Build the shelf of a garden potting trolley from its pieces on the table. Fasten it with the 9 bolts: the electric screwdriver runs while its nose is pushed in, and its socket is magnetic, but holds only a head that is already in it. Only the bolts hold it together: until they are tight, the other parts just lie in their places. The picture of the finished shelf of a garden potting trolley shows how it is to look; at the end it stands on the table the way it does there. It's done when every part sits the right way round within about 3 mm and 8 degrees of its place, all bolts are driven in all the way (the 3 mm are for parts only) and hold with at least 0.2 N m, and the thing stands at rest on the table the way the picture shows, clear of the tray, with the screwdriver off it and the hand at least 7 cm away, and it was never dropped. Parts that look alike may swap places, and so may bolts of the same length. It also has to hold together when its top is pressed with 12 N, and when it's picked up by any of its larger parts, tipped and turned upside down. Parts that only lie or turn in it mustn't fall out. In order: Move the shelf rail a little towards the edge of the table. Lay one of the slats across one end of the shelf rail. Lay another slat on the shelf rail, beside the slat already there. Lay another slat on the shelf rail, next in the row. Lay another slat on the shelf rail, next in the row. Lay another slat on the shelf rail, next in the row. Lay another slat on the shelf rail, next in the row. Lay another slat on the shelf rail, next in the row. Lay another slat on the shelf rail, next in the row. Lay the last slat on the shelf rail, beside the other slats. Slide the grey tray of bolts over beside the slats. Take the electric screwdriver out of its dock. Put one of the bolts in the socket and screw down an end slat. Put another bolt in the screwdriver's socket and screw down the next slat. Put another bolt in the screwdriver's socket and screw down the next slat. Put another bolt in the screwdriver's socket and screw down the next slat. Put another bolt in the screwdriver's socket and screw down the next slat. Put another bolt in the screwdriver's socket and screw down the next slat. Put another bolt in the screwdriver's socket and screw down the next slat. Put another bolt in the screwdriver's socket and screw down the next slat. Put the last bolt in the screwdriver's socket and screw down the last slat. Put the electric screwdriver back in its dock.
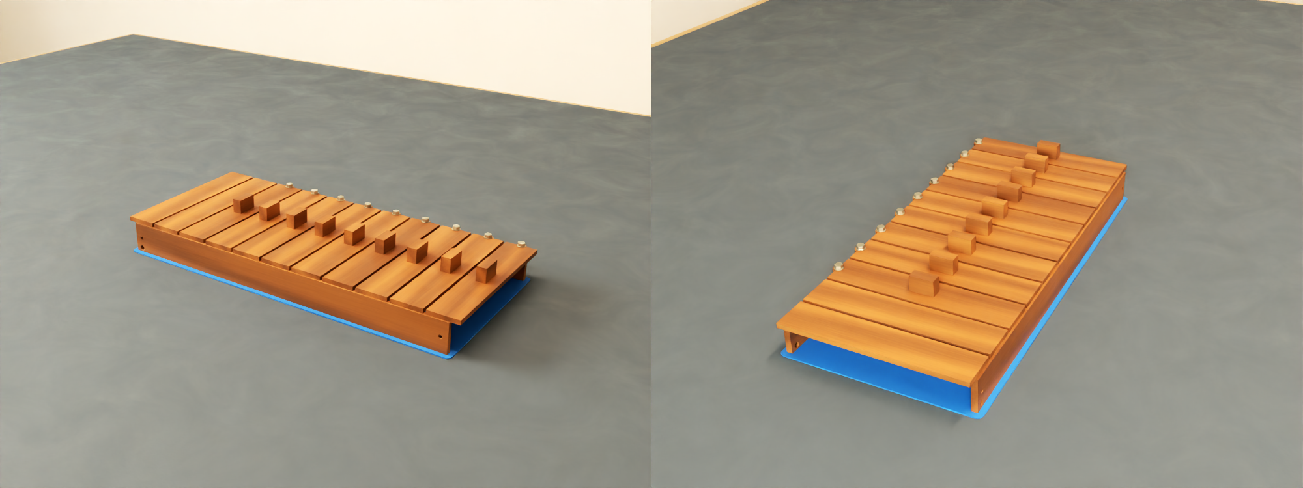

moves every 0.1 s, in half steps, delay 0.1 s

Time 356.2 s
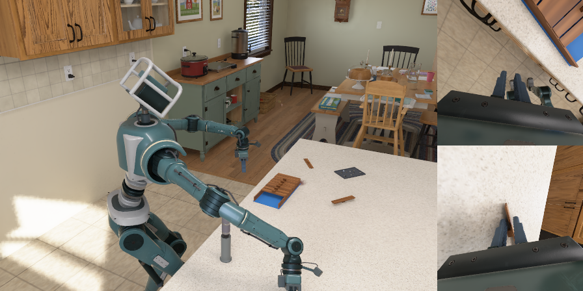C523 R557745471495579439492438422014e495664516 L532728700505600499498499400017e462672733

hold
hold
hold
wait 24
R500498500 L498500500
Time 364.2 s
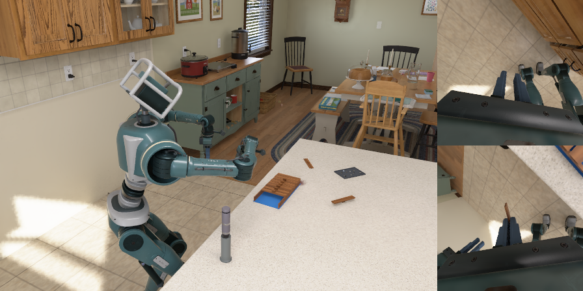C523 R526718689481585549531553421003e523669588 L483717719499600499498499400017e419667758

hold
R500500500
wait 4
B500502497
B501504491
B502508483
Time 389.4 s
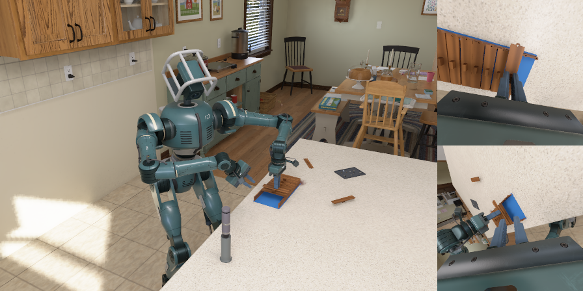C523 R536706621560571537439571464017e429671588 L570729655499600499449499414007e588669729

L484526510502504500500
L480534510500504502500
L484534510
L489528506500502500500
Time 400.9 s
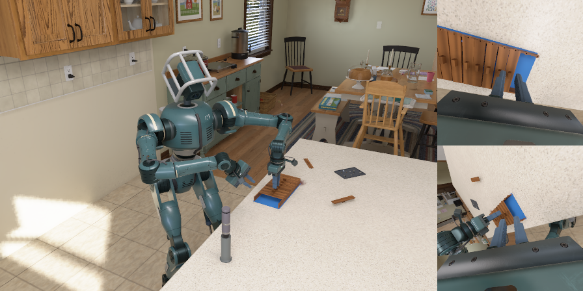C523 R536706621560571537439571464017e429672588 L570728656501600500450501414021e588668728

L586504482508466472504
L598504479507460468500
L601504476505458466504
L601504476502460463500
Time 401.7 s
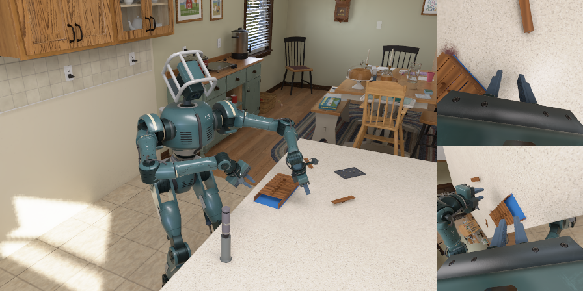C523 R536706621560571537439571464017e429672588 L610730648541589518507517402037e588670713

L597500477491466459504
L595498478490468461500e484504446
L584498482491474465500
L561498487493484475500
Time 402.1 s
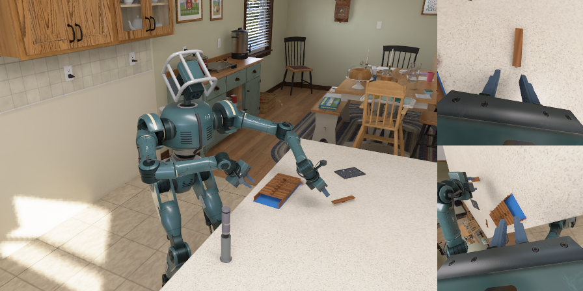C523 R536706621560571537439571464017e429671588 L630730644559577526534506406041e585672703

L533502493497492484500
hold
hold
hold
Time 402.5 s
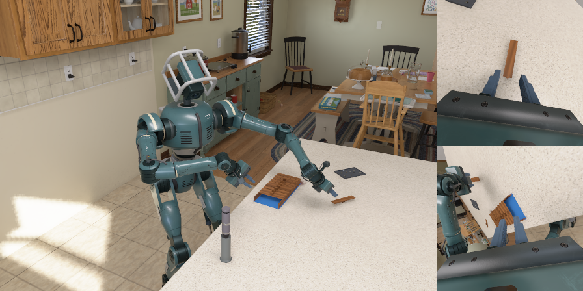C523 R536706621560571537439571464017e429671588 L637730642564571529540501408041e583673697

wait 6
L502500500
hold
hold
hold
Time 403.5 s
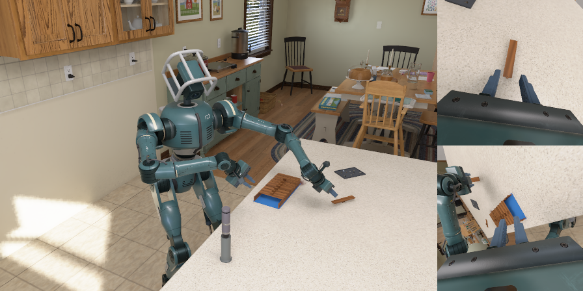C523 R536706621560571537439571464017e429671588 L637730642564571528540501408041e583673697

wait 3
L500502500
L504508501
L509520504
L518536508
L523546511
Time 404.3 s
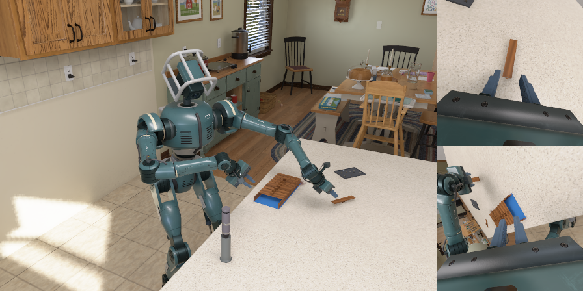C523 R536706621560571537439571464017e429671588 L638732643564571528540501408041e583674697

L525546513
L525540511498500498500
L522530510
L518524508
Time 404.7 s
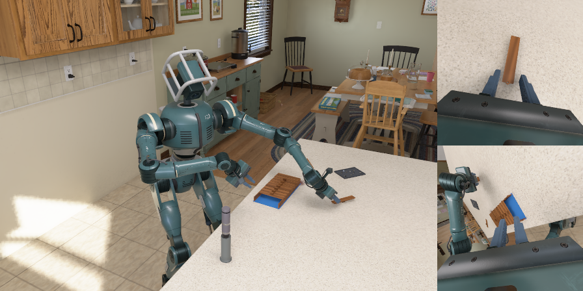C523 R536706621560571537439571464017e429671588 L643741645564571528540500408041e581678696

L511514506500500500500
L507508503
hold
hold
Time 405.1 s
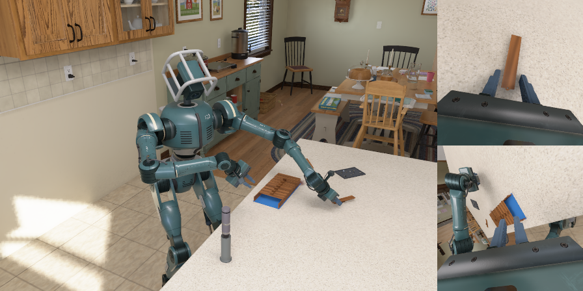C523 R536706621560571537439571464017e429671588 L645745646564571528540500408041e581680695

L500500500500500500479
hold
hold
hold
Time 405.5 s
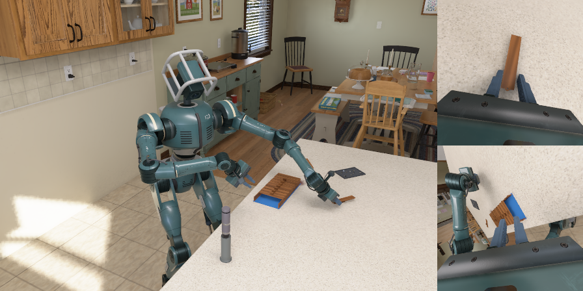C523 R536706621560571537439571464017e429671588 L646745646564571528540500408027e580680695

hold
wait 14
R500500498497496497500 L500492500
R501498496492490491504 L498480502
R501496494486482484500 L498460500498500502500
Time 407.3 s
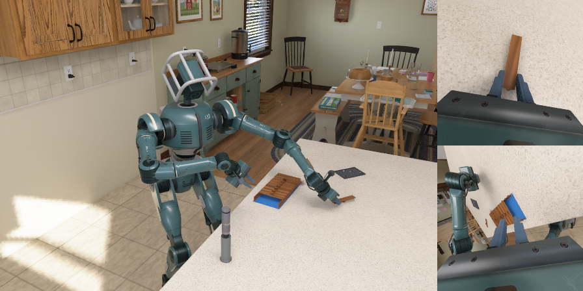C523 R536706621561570537441571462018e429671588 L646744646564571528540500408025e581679695

R501494494481476479497 L494442499497500505500
R500494492479472476500 L476434495493500514500
R500492492478472474500 L455436491487498525500
R500494492478472474500 L427450483478498540500
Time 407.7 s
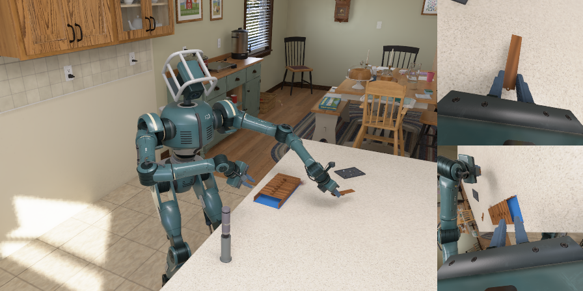C523 R537705619565566539461572443018e427674588 L642732646560576525540499408025e584674700

R500496492478474474500 L405462475472498551500
R500494492476474474500 L394470473468498560500
R500494492476474474505 L390470472466498562500
R502494491476476472500 L388470473467498564500
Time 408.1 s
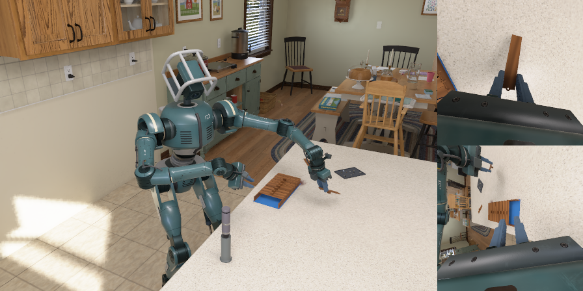C523 R537703618569560542487566426019e425678589 L623723641528596507542494410025e587669708

R500496492476476472497 L385468471469498564500
R501496494476478472500 L384466472469498564500
R503496495474478473500 L382466472469496564500e503510532
R503494495474478473500 L382464472467496566500
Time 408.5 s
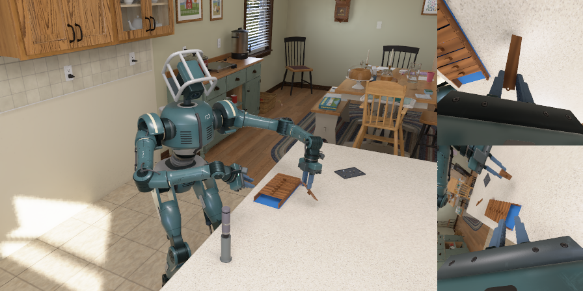C523 R537702616573553544512553416020e423682590 L599716635484597483546492412025e588670715

R503496495474478473500 L384460472467498566500
R503496495474480473500 L388456473469498566500
R505498495473480471500 L390456472469498566500
R507496494473480471505 L396456473471498564500
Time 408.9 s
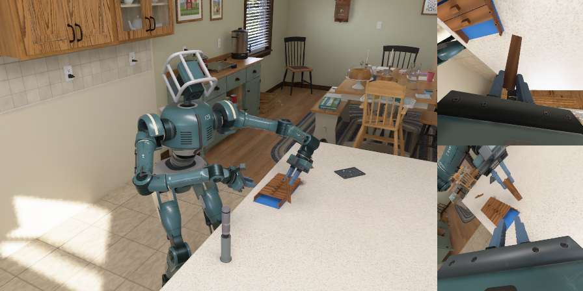C523 R538701615576546546534531411020e422687591 L576708629445575463551495414025e587674721

R509498496473482471500 L404456473472500559500
R515502501474484475500 L426464481479500545500
R522506508477486478497 L450478488486500532500
R528510515486492484500 L476490495494498518500
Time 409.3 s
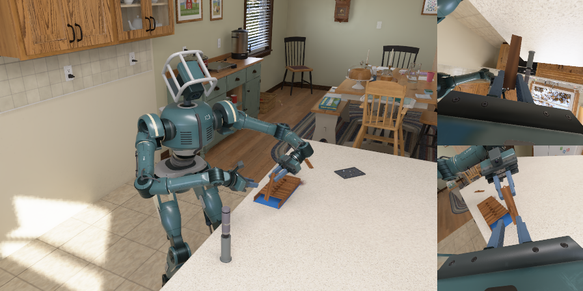C523 R540701615578540548549506413025e423691593 L559699624423543452553498415025e586681724

R530514516
R524512515 L500500500498500500500
R517508511
R509504504 L500500500
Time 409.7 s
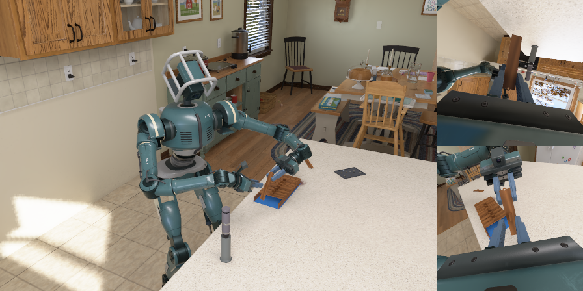C523 R546703618579537548552500414022e427694595 L557699624422537450553498415025e585683725

R502502502
hold
hold
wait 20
R505504503
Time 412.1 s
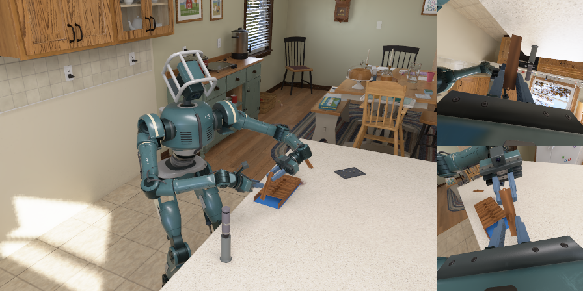C523 R547704618579538548551501414022e428694596 L557699624422537450553499415025e585683725

R511508506500498500500
R519512510
R525514513502498500500
R523512513
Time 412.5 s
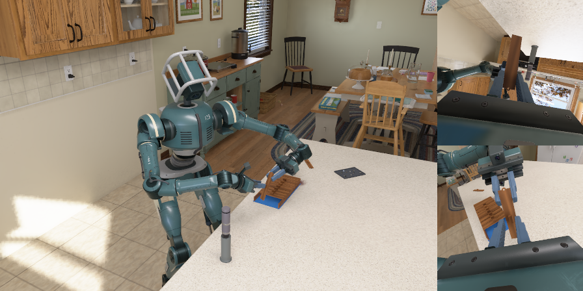C523 R549706620579537549552501415022e431695596 L557699624422537450553499415025e585683725

R521510512
R514506507
R509504506
R504502501
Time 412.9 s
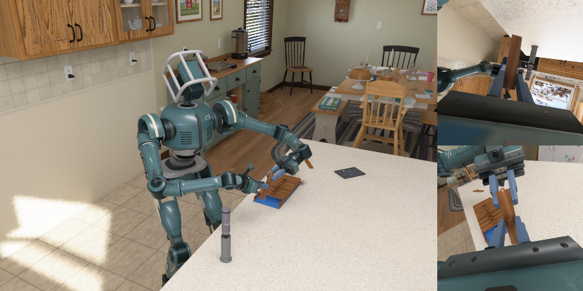C523 R553708622579537549553501415022e435696598 L557699624422537450553499415025e585683725

hold
R500500500
R500500500500500500478
hold
hold
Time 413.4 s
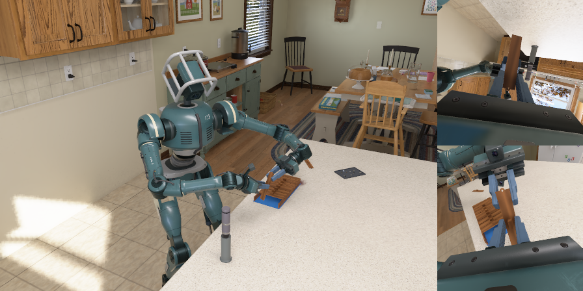C523 R554708622579537549553501415016e435696598 L557699624422537450553499415025e585683725

hold
hold
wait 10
L500500500500500500515
hold
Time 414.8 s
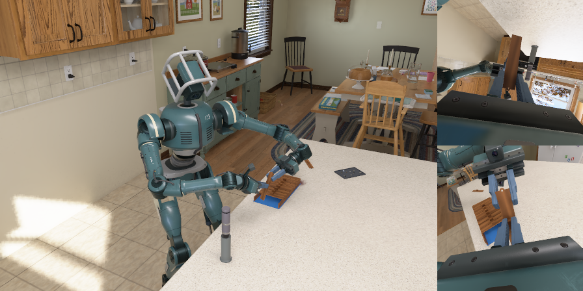C523 R554708622579537549553501415007e435696598 L557699624422537450553499415025e585683725

hold
hold
hold
hold
L505498503
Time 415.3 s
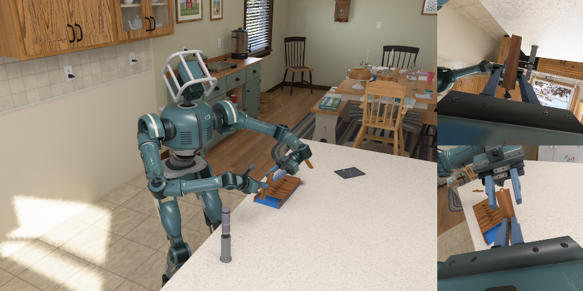C523 R554708622579537549553501415007e435696598 L557699624422537450553499415040e585683725

L512494508
L524488517
L540480524
L551476530
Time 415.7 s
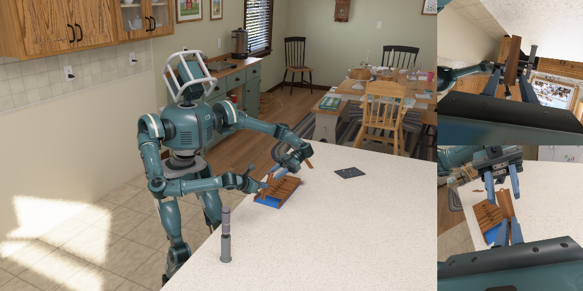C523 R554708622579537549553501415007e435696598 L560697626422537450553499415040e585682726

L554474531
L545478529
L531484520
L517492511
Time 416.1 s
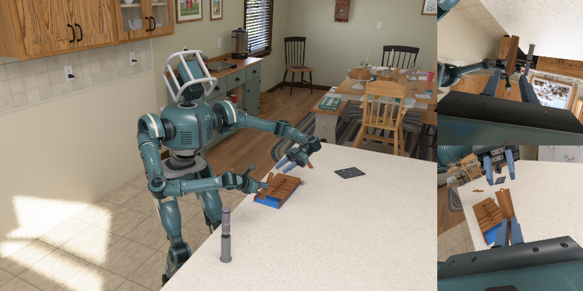C523 R554708622579537549553501415007e435696598 L570692633422537450553499415040e586679729

hold
hold
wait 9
R498502498501502504500
R495506497504504511500
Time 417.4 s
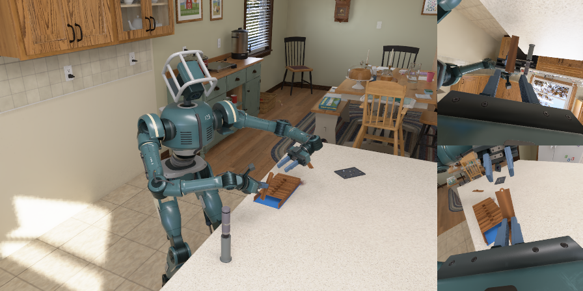C523 R554708622579537549553501415007e435696598 L572691634422537450553499415040e586678730

R488514490508510527500
R478522484511516543500
R473526479513524552500
R471530478514530558500
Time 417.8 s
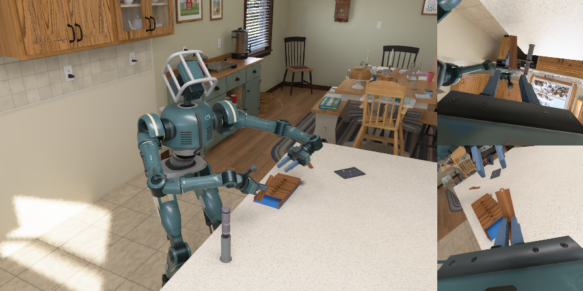C523 R551711620574548546545514412007e435691596 L572691634422537450553499415040e586678730

R469530478513534559500
R468530476511536559500
R469530478508540558500
R468528476506544556500e526448497
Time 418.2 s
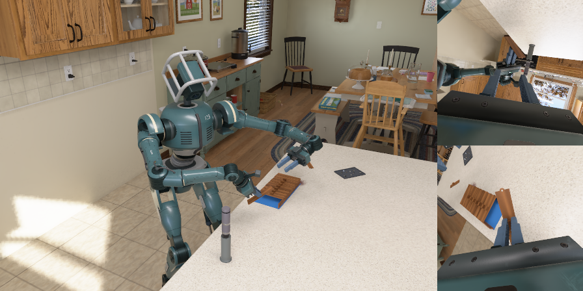C523 R544717615558573536513535407007e437679592 L572691634422537450553499415040e586678730

R466528476503546553500
R466526475501548551500
R466528476496550550500
R466526475492550547500
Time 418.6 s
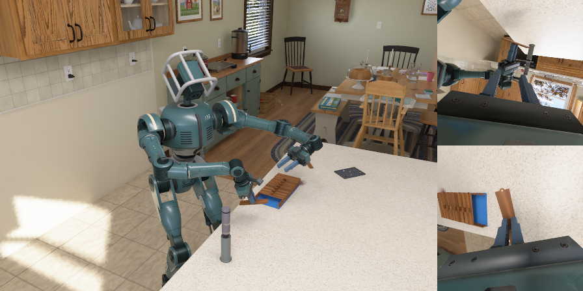C523 R537723610536591522469534411007e443670592 L572691634422537450553499415040e586678730

R466524475489550543500
R468522474486550540500
R475518479487542534500
R481512486489530523500
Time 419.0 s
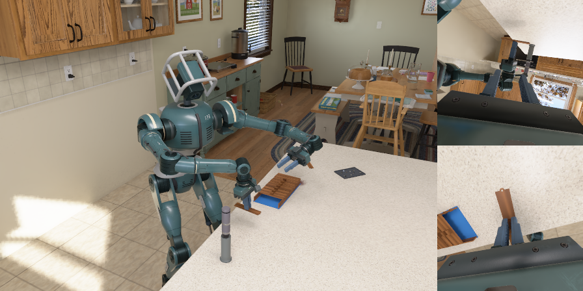C523 R530728605511599506432512428007e450665595 L572691634422537450553499415040e586678730

R488506492492518512500
hold
hold
hold
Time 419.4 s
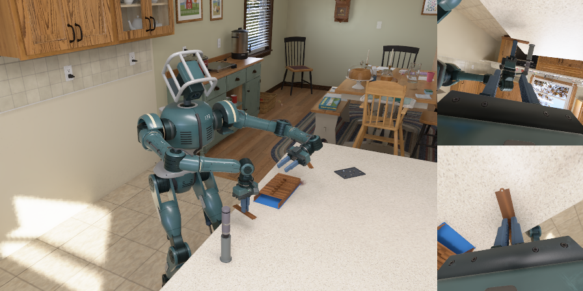C523 R527730603500600499421500439007e454664597 L572691634422537450553499415040e586678730

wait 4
B500501502
B498505512
B495513529
B492521546
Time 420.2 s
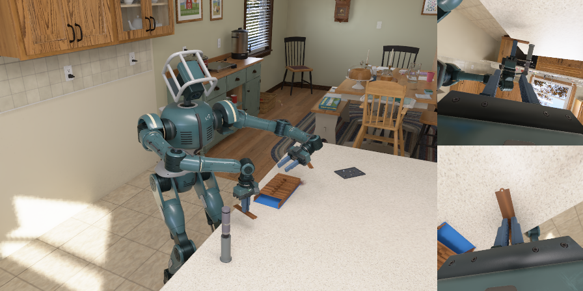C523 R529730604500600500422500438007e455664597 L573691635422538450554499416040e586678732

B489527559
B488530567
B487530568
B488528564
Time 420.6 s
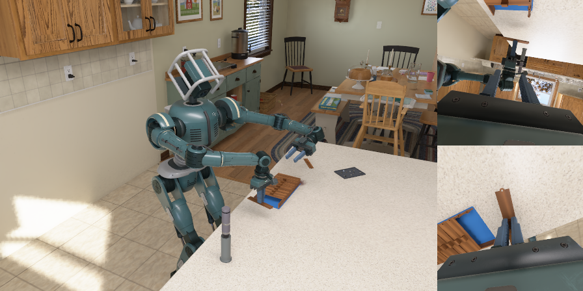C523 R550730626500600500433500426007e478664607 L589692664431537438567499425040e587678761

B490524555
B493517540
B496509522
hold
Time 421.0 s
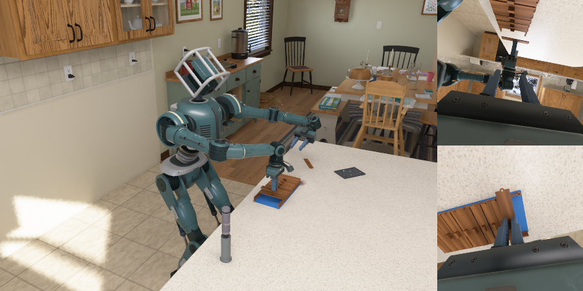C523 R568730652500600499445499416007e500664622 L600692695442537427578498437040e582678791

hold
hold
hold
hold
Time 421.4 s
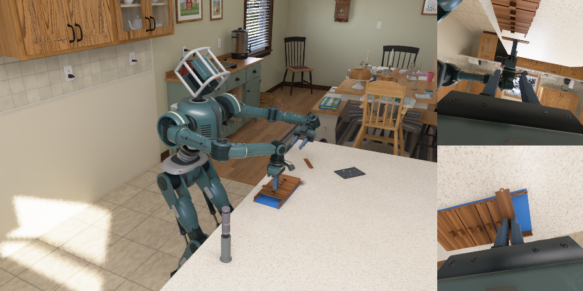C523 R569730653500600499446500416007e501664622 L600691697443537427579499438040e581678793

hold
hold
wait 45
R498502500
R494506499
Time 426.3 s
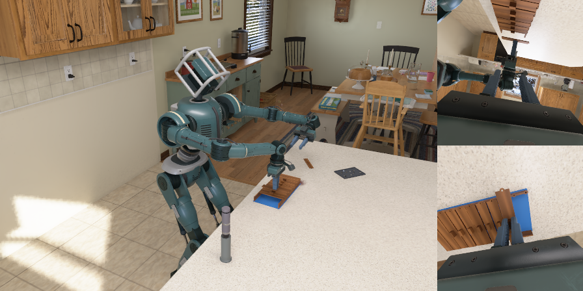C523 R569730653500600499446500416007e501664622 L600691697443537427579499438040e581678793

R485514497
R474524495500500498500
R468532495
R474532493498500500500
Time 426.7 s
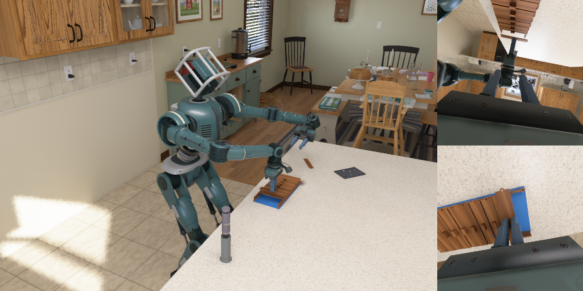C523 R565733653501600499446500416007e499665620 L600691697443537427579499438040e581678793

R485528495
R494522499
R498518500
R500512500
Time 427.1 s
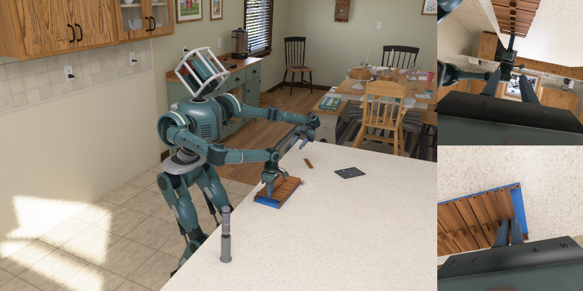C523 R562739652501600498446499416007e497667618 L600691697443537427579499438040e581678793

hold
R502502500
hold
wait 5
R500502502500500498514
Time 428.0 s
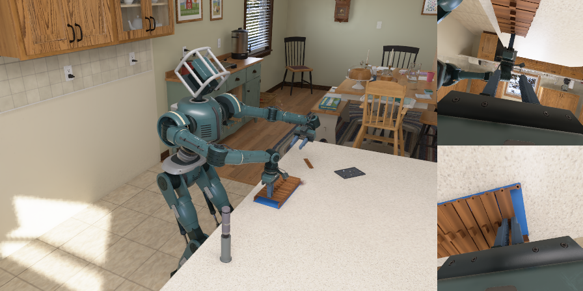C523 R562740652501600498446499416007e497668618 L600691697443537427579499438040e581678793

R500502502500500498510
R500500500500500500500
hold
hold
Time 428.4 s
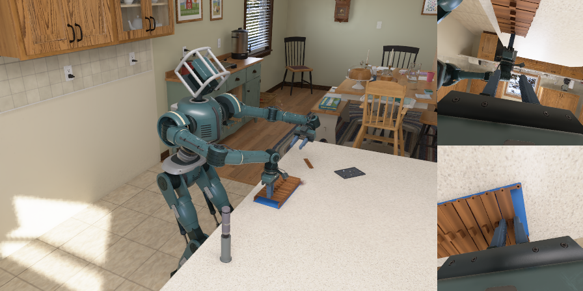C523 R562740652501600498446499416017e497668618 L600691697443537427579499438040e581678793

R498492500
R498480500
R503462497
R509450494
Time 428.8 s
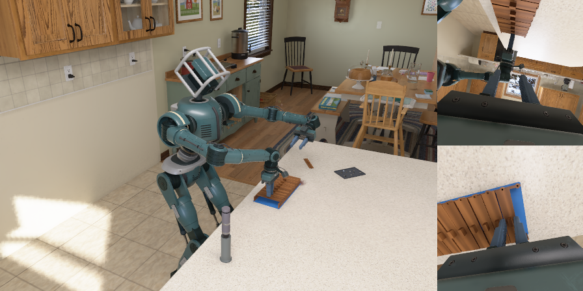C523 R562737652501600498446499416017e497667618 L600691697443537427579499438040e581678793

R511456494
R511468494
R505484497
hold
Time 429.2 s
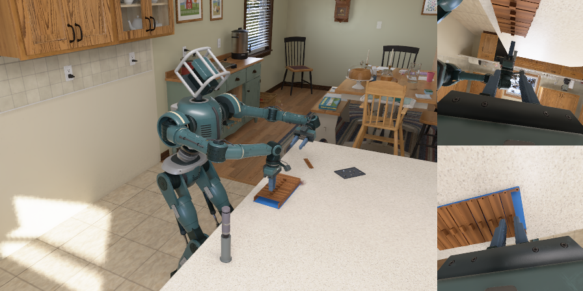C523 R564729651501600498446499416017e497663618 L600691697443537427579499438040e581678793

R500500500
hold
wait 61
L503504505499502494500
L507508513497506484503
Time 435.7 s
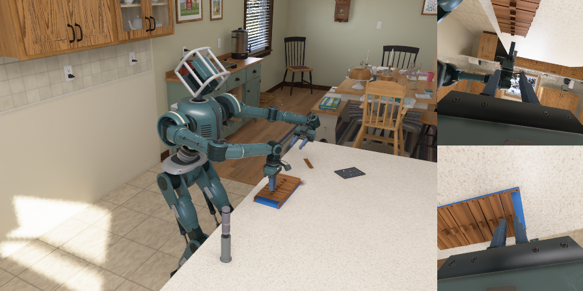C523 R564729651501600498446499416017e497663618 L600692697443538427578498438040e581678793

L516518525494512471500
L525528540492520455497
L531534549490528445500
L530534553489534441493
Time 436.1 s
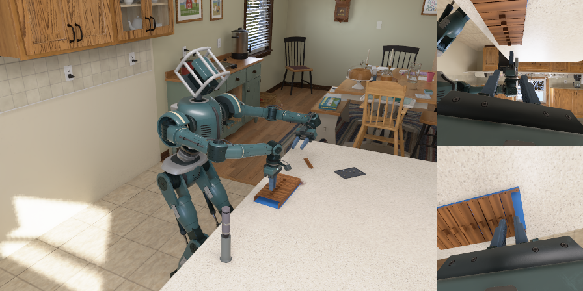C523 R564729651501600498446499416017e497663618 L604696703446549431568477431038e581677794

L530534555491536440500
L532534555494538442500
L534534556494542442500
L534536556495546446500
